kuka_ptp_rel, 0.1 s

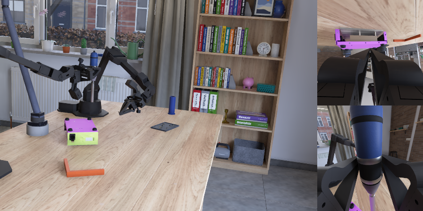R joints 65 -2 114 0 -27 0, 281 11 1092, 42 90 9, 91 -42 -1, 34. L joints 25 29 90 58 86 49, 366 134 877, -53 -69 -49, 73 -67 15, 2. Camera 897 -1465 1298, -21 95 -22, 97 23 7

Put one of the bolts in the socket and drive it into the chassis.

R: GRIP(29.5)
L: PTP_REL {A1 1.49, A2 0.14, A3 1.63, A4 5.22, A5 0.57, A6 0.02}
L: GRIP(0.0)
